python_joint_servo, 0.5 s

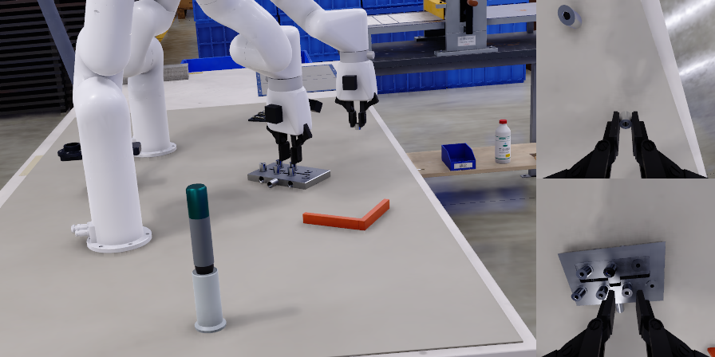R joints 14 12 24 132 -3 34 -4, 416 -37 74, 0 7 -100, 70 -71 -5, 28. L joints 20 30 -18 108 15 44 56, 612 293 59, 0 -3 -100, 89 -46 2, 16. Camera 347 -1870 588, 1 95 -30, 100 -3 -7
right.servo_j([0.249, 0.211, 0.422, 2.310, -0.060, 0.596, -0.067])
right.gripper.move(0.028)
left.servo_j([0.344, 0.516, -0.316, 1.887, 0.267, 0.772, 0.971])
left.gripper.move(0.016)

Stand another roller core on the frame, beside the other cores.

right.servo_j([-0.122, 0.136, 0.622, 2.394, 1.053, 0.579, -1.186])
left.servo_j([0.132, 0.354, -0.104, 1.998, 0.569, 0.856, 0.305])
left.gripper.move(0.000)
